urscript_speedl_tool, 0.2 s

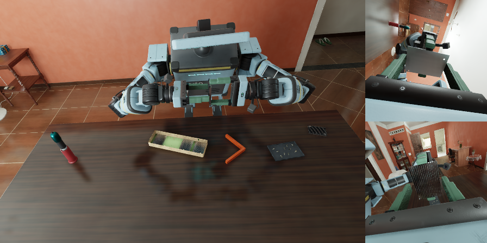R 49 478 646, 100 1 -2, -2 0 -100, 68. L 75 478 643, -100 0 2, 0 -100 0, 85. Base. Camera 887, -6 69 72, 100 8 0

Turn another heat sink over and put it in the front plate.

speedl(in_tool([-0.005, 0.003, 0.020, 0.00, 0.00, 0.00]), a=5) # right
rq_move(97) # right
speedl(in_tool([0.000, 0.000, 0.000, 0.00, 0.00, 0.00]), a=5) # left
rq_move(89) # left
set_base([0.000, 0.000, 0.00])
